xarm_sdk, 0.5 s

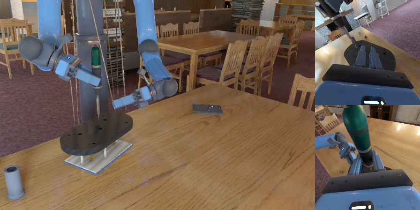R 586 -152 286, 39 82 -43, 90 -43 0, 30. L 528 -68 165, 2 -98 -18, -85 8 -52, 16. Base. Camera 1478 -372 573, -83 41 -38, 43 90 3
right.set_servo_cartesian([585.6, -151.8, 286.5, -180.0, -64.7, 64.7])
right.set_gripper_position(271)
left.set_servo_cartesian([528.3, -68.1, 164.7, -109.1, -56.6, -162.7])
left.set_gripper_position(142)
base.move(0.0, 0.0, 0.0)

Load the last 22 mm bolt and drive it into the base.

right.set_servo_cartesian([593.7, -210.8, 277.9, -180.1, -64.8, 64.7])
right.set_gripper_position(3)
left.set_servo_cartesian([491.6, -38.2, 167.6, -111.5, -25.8, -180.8])
left.set_gripper_position(169)
base.move(-0.1, 0.2, 0.0)
